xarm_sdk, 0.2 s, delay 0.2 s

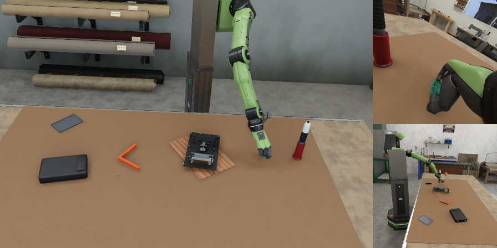R 60 -737 789, 18 0 -98, 2 -100 1, 22, tips 16 21 106, 17 72 107, 6 44 67, -10 41 60. Base. Camera -646 -1930 1953, 19 78 -60, 98 -20 4
arm.set_servo_cartesian([60.2, -737.1, 788.9, 179.5, -10.5, 1.4])
arm.set_gripper_position(198)
arm.move_thumb(16.4, 20.8, 106.1)
arm.move_index(16.6, 72.4, 107.0)
arm.move_middle(6.3, 43.8, 67.2)
arm.move_ring(-9.9, 41.4, 59.8)
base.move(0.0, 0.0, 0.0)

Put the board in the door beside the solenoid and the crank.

arm.set_servo_cartesian([60.1, -736.8, 798.6, 179.6, -10.4, 1.4])
arm.set_gripper_position(174)
arm.move_thumb(16.4, 21.8, 106.3)
arm.move_index(16.6, 70.4, 107.0)
arm.move_middle(6.3, 44.1, 67.5)
arm.move_ring(-9.9, 41.1, 59.9)
